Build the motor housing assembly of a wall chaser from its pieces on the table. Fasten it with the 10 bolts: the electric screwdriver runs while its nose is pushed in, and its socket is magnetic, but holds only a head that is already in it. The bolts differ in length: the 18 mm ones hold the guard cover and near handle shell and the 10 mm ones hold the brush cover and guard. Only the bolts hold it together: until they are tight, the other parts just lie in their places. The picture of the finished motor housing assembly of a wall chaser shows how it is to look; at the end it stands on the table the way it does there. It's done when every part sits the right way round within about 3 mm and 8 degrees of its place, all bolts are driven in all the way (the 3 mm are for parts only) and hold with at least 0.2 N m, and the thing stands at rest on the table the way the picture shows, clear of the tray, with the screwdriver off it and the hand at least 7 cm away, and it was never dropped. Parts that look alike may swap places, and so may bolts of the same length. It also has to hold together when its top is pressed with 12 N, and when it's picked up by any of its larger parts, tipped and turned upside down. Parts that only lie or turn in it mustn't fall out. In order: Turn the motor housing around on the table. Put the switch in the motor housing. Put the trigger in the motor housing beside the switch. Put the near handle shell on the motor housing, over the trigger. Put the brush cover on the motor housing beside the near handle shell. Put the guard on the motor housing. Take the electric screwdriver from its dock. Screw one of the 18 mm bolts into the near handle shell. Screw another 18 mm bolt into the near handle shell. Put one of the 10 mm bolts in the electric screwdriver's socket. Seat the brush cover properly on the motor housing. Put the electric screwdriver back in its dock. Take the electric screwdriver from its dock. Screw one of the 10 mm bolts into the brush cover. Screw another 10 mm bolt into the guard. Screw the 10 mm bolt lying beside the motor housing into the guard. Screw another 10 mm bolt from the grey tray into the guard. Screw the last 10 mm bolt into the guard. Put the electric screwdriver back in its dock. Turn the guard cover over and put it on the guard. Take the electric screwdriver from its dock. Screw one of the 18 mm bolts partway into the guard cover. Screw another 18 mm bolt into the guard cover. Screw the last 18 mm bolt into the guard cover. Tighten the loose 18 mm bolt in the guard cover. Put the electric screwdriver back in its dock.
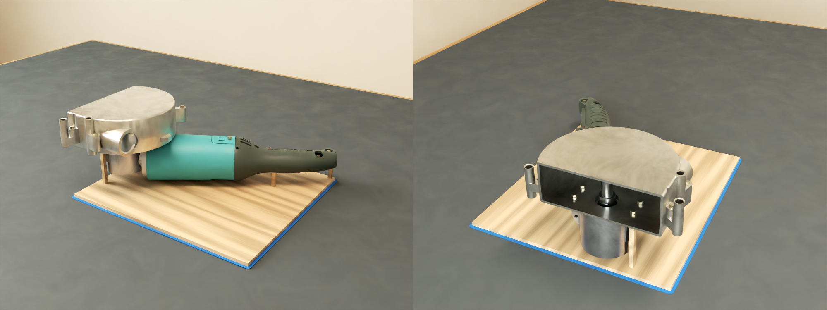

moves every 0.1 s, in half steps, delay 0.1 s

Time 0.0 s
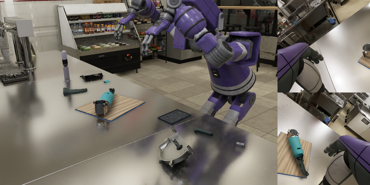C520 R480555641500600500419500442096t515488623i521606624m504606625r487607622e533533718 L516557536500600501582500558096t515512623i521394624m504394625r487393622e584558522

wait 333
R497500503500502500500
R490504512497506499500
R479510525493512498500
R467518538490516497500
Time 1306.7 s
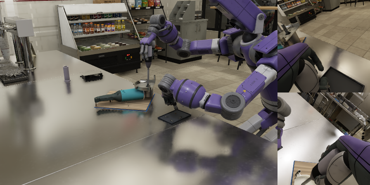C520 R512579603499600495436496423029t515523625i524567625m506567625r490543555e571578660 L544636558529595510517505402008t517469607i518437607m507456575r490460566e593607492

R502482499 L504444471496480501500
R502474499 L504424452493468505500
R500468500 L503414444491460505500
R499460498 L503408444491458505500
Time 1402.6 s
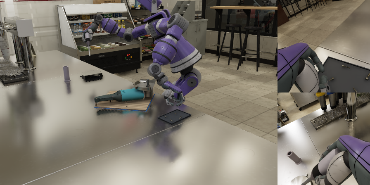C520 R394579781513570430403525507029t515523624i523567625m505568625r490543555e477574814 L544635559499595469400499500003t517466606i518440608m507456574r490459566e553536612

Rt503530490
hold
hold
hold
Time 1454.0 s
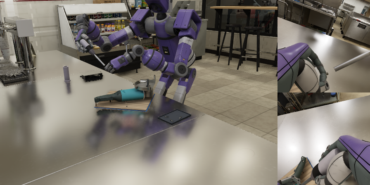C520 R421572646565563457425545452029t515523624i523567625m506568625r490543555e435579730 L450602629433563540550499586000t518460606i519448608m507455563r490457556e559610642

R507506495
R507506495
R506506498
R502504499 L500498500
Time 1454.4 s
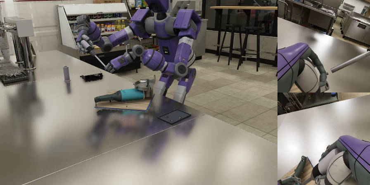C520 R422573645565563457425545452029t515523624i523567625m506568625r490543555e436581730 L450602629433563540550499586000t518460606i519448608m507455563r490457556e559610642

R500502500
hold
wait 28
Li503513488
hold
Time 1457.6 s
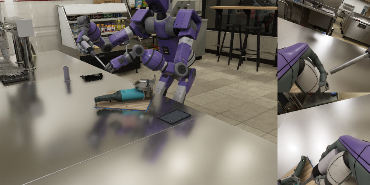C520 R422574645565563457425545452029t515523624i523567625m506568625r490543555e436581730 L450602629433563540550499586000t518460606i519448608m507455563r490457556e559610642

hold
hold
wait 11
R504496501
R506496500
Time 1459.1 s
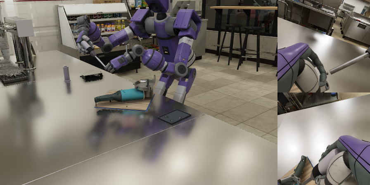C520 R422574645565563457425545452029t515523624i523567625m506568625r490543555e436581730 L450602629433563540550499586000t518460606i519448608m507455563r490457556e559610642

R506496498
hold
hold
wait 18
Ri499485496
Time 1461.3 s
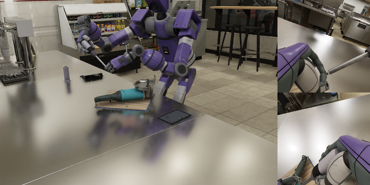C520 R423573645565563457425545452029t515523624i523567625m506568625r490543555e436581729 L450602629433563540550499586000t518460606i519448608m507455563r490457556e559610642

hold
Ri498486496
hold
hold
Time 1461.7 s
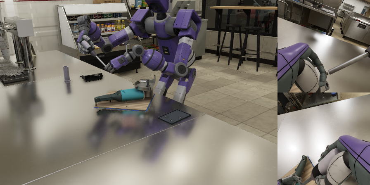C520 R423573645565563457425545452029t515523624i525567625m506568625r490543555e436581729 L450602629433563540550499586000t518460606i519448608m507455563r490457556e559610642

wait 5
Rt504529490
hold
Ri498485495
hold
Rm499485494
Rt505529490
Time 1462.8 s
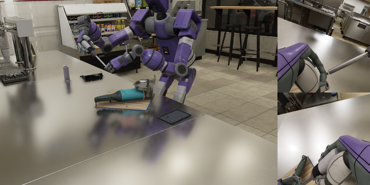C520 R423573645565563457425545452029t515524624i525567625m506568625r490543555e436581729 L450602629433563540550499586000t518460606i519448608m507455563r490457556e559610642

hold
hold
hold
Lt500492497
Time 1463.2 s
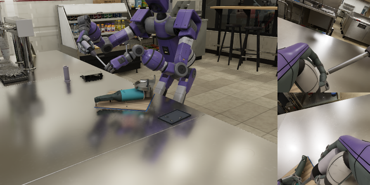C520 R423573645565563457425545452029t516524624i525567625m505568625r490543555e436581729 L450602629433563540550499586000t518460606i519448608m507455563r490457556e559610642

hold
Ri497485495
Rt503529490 Lt501492497
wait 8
Rt502529490 Li503514488
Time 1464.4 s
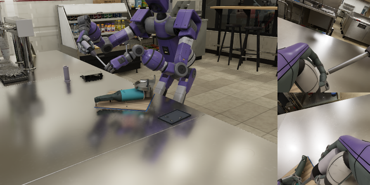C520 R423573645565563457425545452029t516524624i524567625m505568625r490543555e436581729 L450602629433563540550499586000t518460606i519448608m507455563r490457556e559610642

Rt502529491
hold
hold
hold
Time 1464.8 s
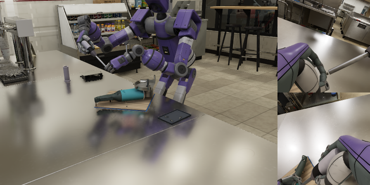C520 R423573645565563457425545452029t515524624i524567625m505568625r490543555e436581729 L450602629433563540550499586000t518460606i519449608m507455563r490457556e559610642

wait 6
Ri497484495
hold
hold
hold
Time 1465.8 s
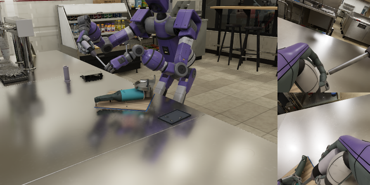C520 R423573645565563457425545452029t515524624i524567625m505568625r490543555e436581729 L450602629433563540550499586000t518460606i519449608m507455563r490457556e559610642

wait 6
Li503514487
hold
hold
hold
Rm501486494
hold
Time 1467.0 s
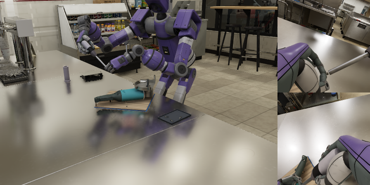C520 R423573645565563457425545452029t515524624i524567625m505568625r490543555e436581729 L450602629433563540550499586000t518460606i520449608m507455563r490457556e559610642

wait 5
Rt504529490
hold
hold
hold
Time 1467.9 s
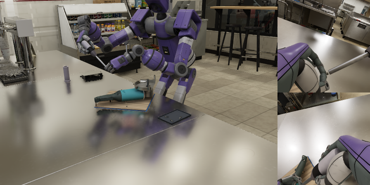C520 R423573645565563457425545452029t515524624i524567625m506568625r490543555e436581729 L450602629433563540550499586000t518460606i520449608m507455563r490457556e559610642

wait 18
R499500503
Rt505529490
hold
hold
Rt503529490
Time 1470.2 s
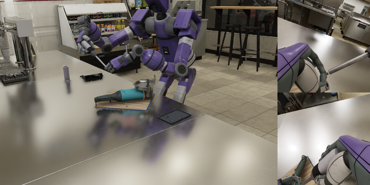C520 R423574645565563457425545452029t516524624i524567625m506568625r490543555e436581730 L450602629433563540550499586000t518460606i520449608m507455563r490457556e559610642

hold
hold
hold
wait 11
Rt502529490
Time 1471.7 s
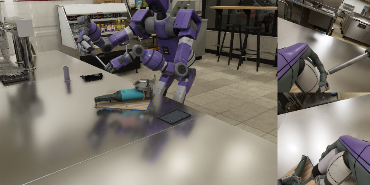C520 R423574645565563457425545452029t516524624i524567625m506568625r490543555e436581730 L450602629433563540550499586000t518460606i520449608m507455563r490457556e559610642

Ri498484495
hold
hold
Rt504529490
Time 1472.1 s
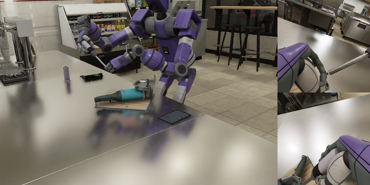C520 R423574645565563457425545452029t514524624i524567625m506568625r490543555e436581730 L450602629433563540550499586000t518460606i520449608m507455563r490457556e559610642

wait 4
Rt505529490
hold
hold
hold
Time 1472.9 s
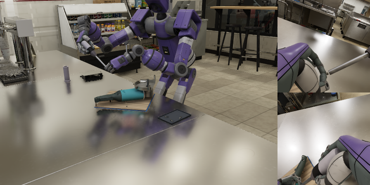C520 R423574645565563457425545452029t515524624i524567625m506568625r490543555e436581730 L450602629433563540550499586000t518460606i520449608m507455563r490457556e559610642

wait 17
Rt505529490
hold
hold
hold
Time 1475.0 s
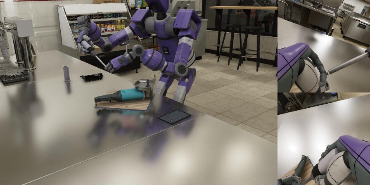C520 R423574645565563457425545452029t516524624i524567625m506568625r490543555e436581730 L450602629433563540550499586000t518460606i520449608m507455563r490457556e559610642

hold
Rt503529490
hold
hold
hold
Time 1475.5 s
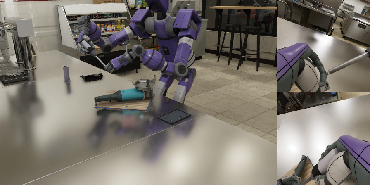C520 R423574645565563457425545452029t516524624i524567625m506568625r490543555e436581730 L450602629433563540550499586000t518460606i520449608m507455563r490457556e559610642

hold
hold
hold
hold
hold
hold
hold
hold
hold
R501500502
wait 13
Rm499486495
hold
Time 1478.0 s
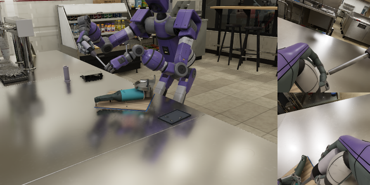C520 R423574645565563457425545452029t516524624i524567625m506568625r490543555e436581730 L450602629433563540550499586000t518460606i520449608m507455563r490457556e559610642

Rt503529491
hold
hold
Rt503529490
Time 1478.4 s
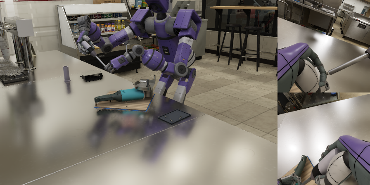C520 R423574645565563457425545452029t516524624i524567625m505568625r490543555e436581730 L450602629433563540550499586000t518460606i520449608m507455563r490457556e559610642

hold
hold
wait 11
Rt503529490
hold
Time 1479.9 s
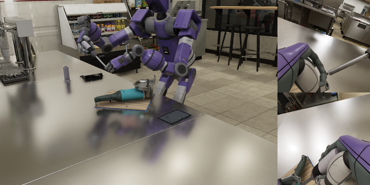C520 R423574645565563457425545452029t515524624i524567625m505568625r490543555e436581730 L450602629433563540550499586000t518460606i520449608m507455563r490457556e559610642

hold
hold
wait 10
Ri497483495
hold
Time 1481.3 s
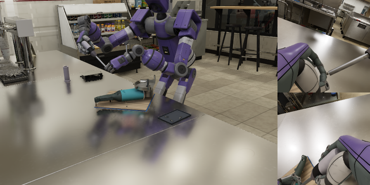C520 R423574645565563457425545452029t515524624i524567625m505568625r490543555e436581730 L450602629433563540550499586000t518460606i520449608m507455563r490457556e559610642

Rm501485494
hold
hold
hold
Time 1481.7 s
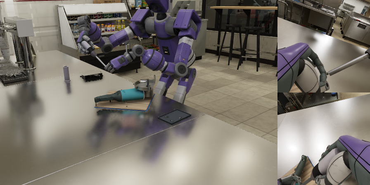C520 R423574645565563457425545452029t515524624i523567626m506568625r490543555e436581730 L450602629433563540550499586000t518460606i520449608m507455563r490457556e559610642

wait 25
Rt504529490
hold
hold
hold
hold
hold
hold
R499496498
R499496496
hold
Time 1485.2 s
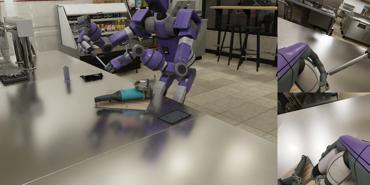C520 R423574645565563457425545452029t515524624i524567626m506568625r490543555e436581729 L450602629433563540550499586000t518460606i520449608m507455563r490457556e559610642

Rm499485494
R502500499
R504502499
R504502499
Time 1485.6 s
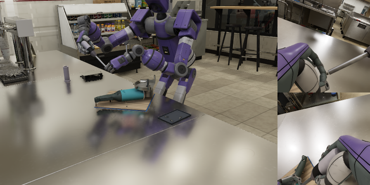C520 R423574645565563457425545452029t515524624i523567626m506568625r490543555e436581729 L450602629433563540550499586000t518460606i520449608m507455563r490457556e559610642

R504500501
R506502500
R508504497
R507506495
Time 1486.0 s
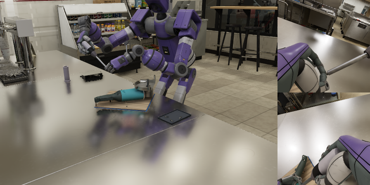C520 R424574645565563457425545452029t515524624i523567626m505568625r490543555e436582729 L450602629433563540550498586000t517460606i519449608m507455563r490457556e560610642

R509508495t504528491
R509508495
R509508495
R509508495
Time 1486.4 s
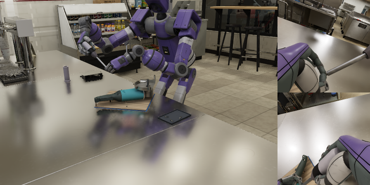C520 R425575644565563457425545452029t516524624i523567626m505568625r490543555e436582729 L450602629433563540550498587000t517461606i519448608m507455563r490457556e560610642

R509508497t503529491m500486495 Lt502492497
hold
R508506497
Lt502493498i503513489
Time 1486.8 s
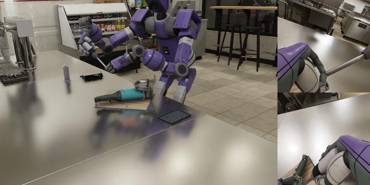C520 R425576643565563457425545452029t515524624i523567626m505568625r490543555e437583729 L450602629433563540550498587000t517461606i519448608m507455563r490457556e560610642

Lt501494498i502511491m500500501
Ri498484495 Lr500500501
Lt501495498i502510492m499500502
R504502499 Lr500501502
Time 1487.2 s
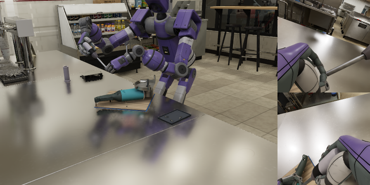C520 R425576643565563457425545452029t514524624i523567626m505568625r490543555e437583729 L450602629433563540550498587000t518461607i520449608m507455563r490457556e560610641

R502500499 Lt501494497i502510491
R498500501 Lt501493497
R499500503 Lt501492497i502511491
R501500502 Li503512490r500499499
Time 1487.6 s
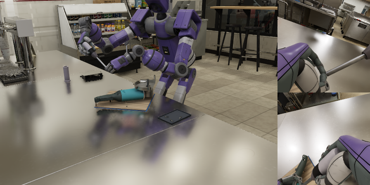C520 R424575644565563457425545452029t514524624i524567626m505568625r490543555e436582729 L450602629433563540550498587000t518461606i519449608m506455565r490458558e560610642

Lt502491496m500500499
R502500499 Lt502490496
Li503513489r500500499
Lm500500499
